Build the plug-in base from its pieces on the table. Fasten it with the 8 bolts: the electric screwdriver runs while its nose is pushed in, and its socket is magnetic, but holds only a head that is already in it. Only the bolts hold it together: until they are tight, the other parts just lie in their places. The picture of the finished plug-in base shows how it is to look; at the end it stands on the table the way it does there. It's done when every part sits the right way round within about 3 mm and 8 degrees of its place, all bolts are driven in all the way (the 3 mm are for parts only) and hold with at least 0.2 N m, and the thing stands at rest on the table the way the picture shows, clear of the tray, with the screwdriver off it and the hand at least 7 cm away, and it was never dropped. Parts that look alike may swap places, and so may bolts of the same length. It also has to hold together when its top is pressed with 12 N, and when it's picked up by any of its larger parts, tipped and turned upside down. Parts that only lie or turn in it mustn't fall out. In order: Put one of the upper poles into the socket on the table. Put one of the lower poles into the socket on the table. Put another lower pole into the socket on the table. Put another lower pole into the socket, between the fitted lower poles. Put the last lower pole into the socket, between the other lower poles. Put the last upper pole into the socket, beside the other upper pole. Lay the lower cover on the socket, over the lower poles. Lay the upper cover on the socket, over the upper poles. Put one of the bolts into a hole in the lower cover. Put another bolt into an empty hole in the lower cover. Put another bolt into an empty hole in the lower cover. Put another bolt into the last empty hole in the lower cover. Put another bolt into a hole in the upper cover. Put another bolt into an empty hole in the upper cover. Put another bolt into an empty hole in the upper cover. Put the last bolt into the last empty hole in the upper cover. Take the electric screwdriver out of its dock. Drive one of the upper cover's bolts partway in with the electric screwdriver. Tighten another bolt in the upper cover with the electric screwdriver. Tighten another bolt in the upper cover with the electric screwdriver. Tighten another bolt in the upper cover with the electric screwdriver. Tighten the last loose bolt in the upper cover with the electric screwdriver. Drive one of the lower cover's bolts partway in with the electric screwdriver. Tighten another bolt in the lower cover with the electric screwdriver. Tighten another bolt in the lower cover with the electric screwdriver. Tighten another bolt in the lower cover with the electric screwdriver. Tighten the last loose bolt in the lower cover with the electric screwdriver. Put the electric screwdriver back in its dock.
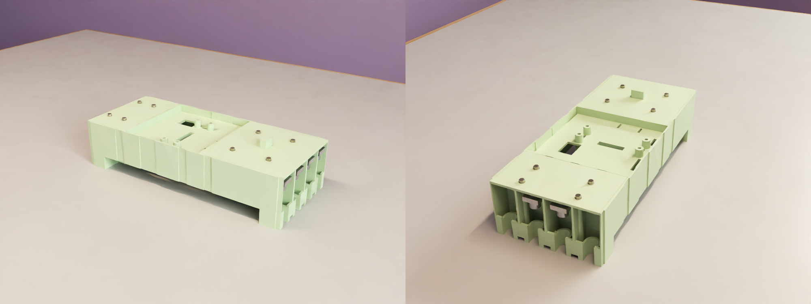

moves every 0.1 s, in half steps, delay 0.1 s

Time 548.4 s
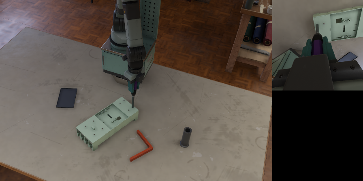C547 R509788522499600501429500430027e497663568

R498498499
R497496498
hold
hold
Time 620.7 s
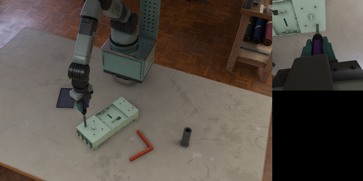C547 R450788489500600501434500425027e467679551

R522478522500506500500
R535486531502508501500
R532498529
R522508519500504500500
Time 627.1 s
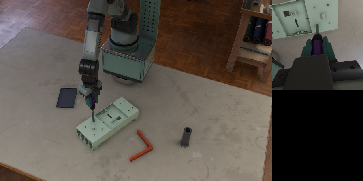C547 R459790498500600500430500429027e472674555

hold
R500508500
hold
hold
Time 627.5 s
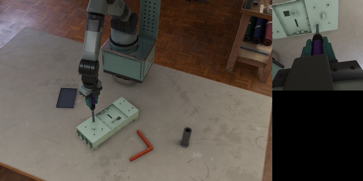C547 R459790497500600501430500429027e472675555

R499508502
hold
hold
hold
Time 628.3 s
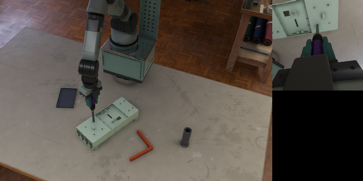C547 R459790498500600500430500429027e472675555

hold
hold
hold
hold
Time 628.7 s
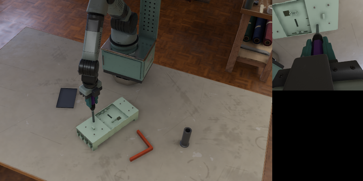C547 R459790498500600500430500429027e472675555

hold
hold
R502504501500496500500
R502500501500492500500
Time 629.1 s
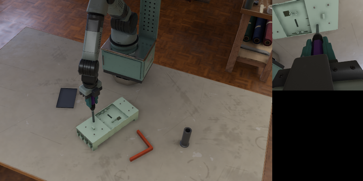C547 R459790498500600500430500429027e472675555

R501494503500490500500
R501492503
R502490501
hold
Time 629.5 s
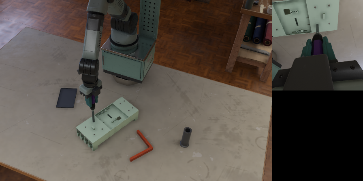C547 R459789498500600500434499425027e472674556

hold
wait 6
R498496499
R499488497
R502480492
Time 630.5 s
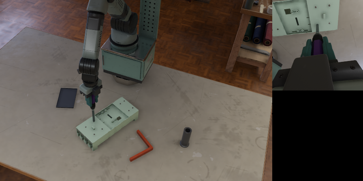C547 R460788498500600500434500425027e472674556

R505478475500502500500
R510480453500504500500
R515488433500506500500
R517498420500506500500
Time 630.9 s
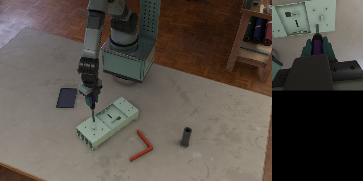C547 R460784493500600500433500426027e473674555

R514508437500506500500
R512514458
R505512482
R500506496
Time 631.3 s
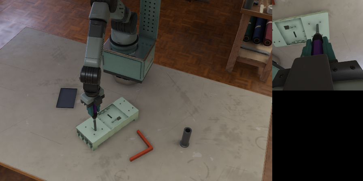C547 R464785480500600501430500429027e474681546

R498500499
hold
hold
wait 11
R497498496
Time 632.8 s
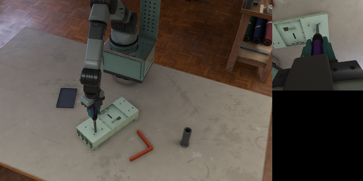C547 R464786479500600500430500429027e474682546

R495498493
R492502489
R491506491
R494508494
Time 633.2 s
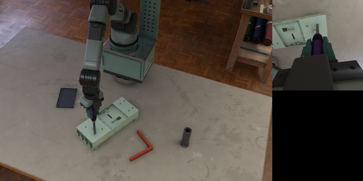C547 R463787477500600500430500429027e473683545

R497506496
hold
hold
R498500499
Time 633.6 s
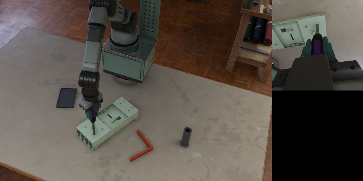C547 R462788477500600500430500429027e473684544

hold
hold
R498500499
R497500498
hold
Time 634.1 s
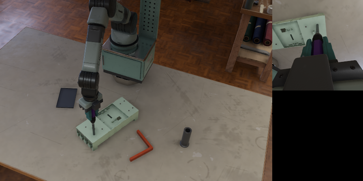C547 R462788477500600501430500429027e473684544

R497498496
hold
R499496497
hold
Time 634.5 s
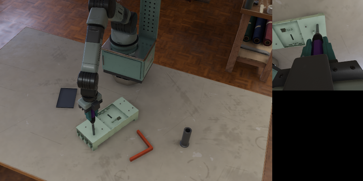C547 R461788476501600501430501429027e472685543

R500498500
R501500503
R499502502
R500504500
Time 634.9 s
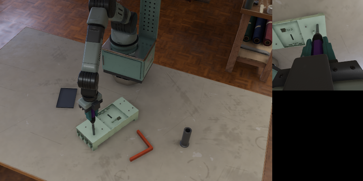C547 R462788477500600501430501429027e472685544

R500506500
hold
R500506500
hold
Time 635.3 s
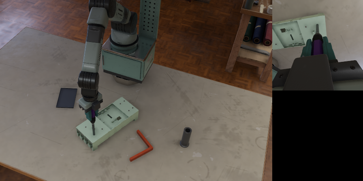C547 R462789477500600501430501429027e472685543

R500506500
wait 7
R500508500
R500512500
hold
hold
hold
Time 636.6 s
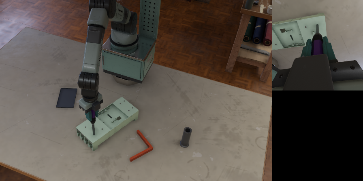C547 R462789477500600501430501429027e472685543

hold
R499508502
R499510502
R500508500
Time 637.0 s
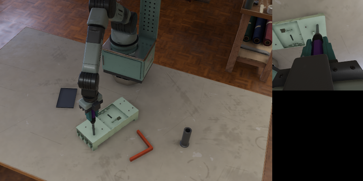C547 R462789477500600501430501429027e472685543

hold
hold
R500510500
hold
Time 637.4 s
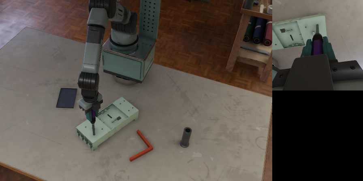C547 R462789477500600501430501429027e472685543

R499510502
hold
hold
R502508501
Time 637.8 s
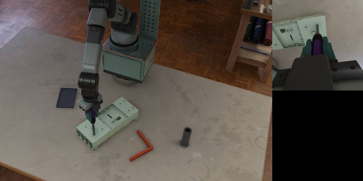C547 R462790477500600501430501429027e472685543

hold
hold
hold
hold
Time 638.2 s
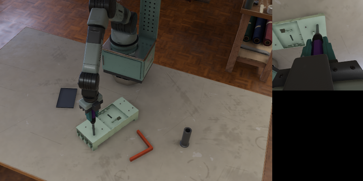C547 R462790477500600501430500429027e473685543

hold
hold
R500508500
hold
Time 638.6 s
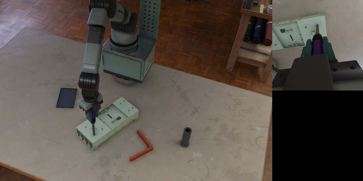C547 R462790477500600501430500429027e473685543

hold
hold
R501508503
hold
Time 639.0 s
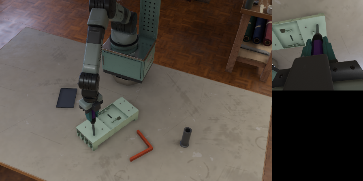C547 R462790477500600501430500429027e472685543

hold
hold
hold
hold
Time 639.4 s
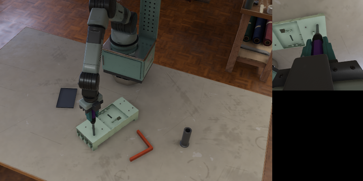C547 R462790477500600500430500429027e473685543

hold
hold
hold
hold
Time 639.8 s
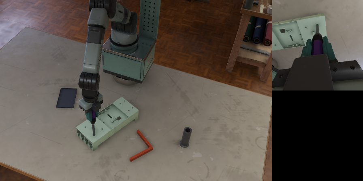C547 R462790477500600500430500429027e473685543

R499508502
hold
hold
hold
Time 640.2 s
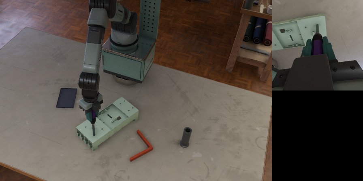C547 R462790477500600500430500429027e472685543

R502504501500498500500
R502498501500492500500
R500494500500490500500
R500492500
